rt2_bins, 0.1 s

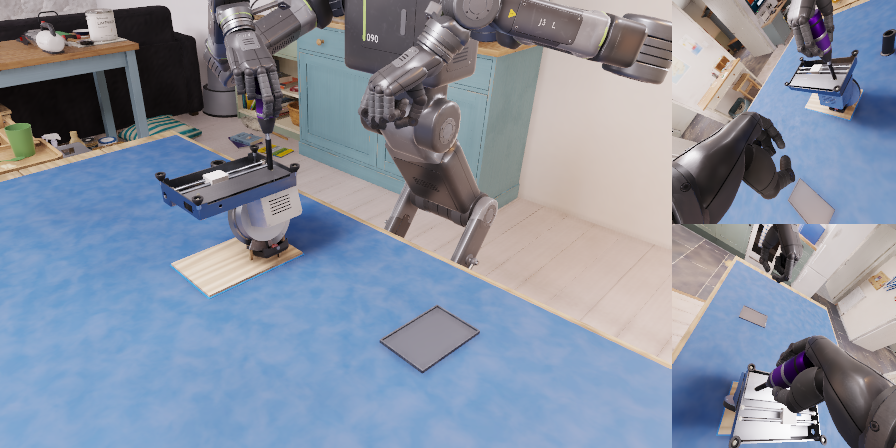R 449 33 314, -6 2 -100, 34 94 0, 27, tips 14 28 124, 25 70 125, 6 71 125, -10 43 56, -22 42 51. L 401 297 322, 0 0 -100, -82 57 0, 3, tips 18 -33 106, 18 -60 108, 7 -43 74, -10 -40 66, -22 -39 59. Base. Camera 1058 834 621, -62 -62 -49, -71 70 0

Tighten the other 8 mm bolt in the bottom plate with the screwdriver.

0 128 129 129 128 128 128 222 128 128 128 128 128 128 128 128 128 128 128 128 128 128 128 128 128 128 128 128 128 246 128 128 128 128 128 128 128 128 128 128 128 128 128 128 128 128 128 128
